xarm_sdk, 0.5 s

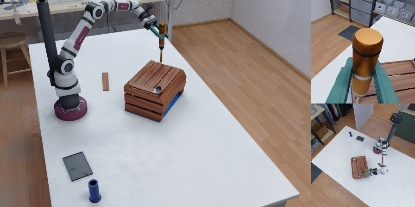R 540 45 333, 43 -78 -46, -87 -49 1, 31. Camera -82 -1475 1144, 28 74 -61, 94 -35 2
arm.set_servo_cartesian([540.3, 44.6, 333.4, 179.0, -62.6, -59.8])
arm.set_gripper_position(327)

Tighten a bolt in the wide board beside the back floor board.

arm.set_servo_cartesian([541.3, 45.2, 328.1, 179.2, -62.5, -60.0])
arm.set_gripper_position(12)
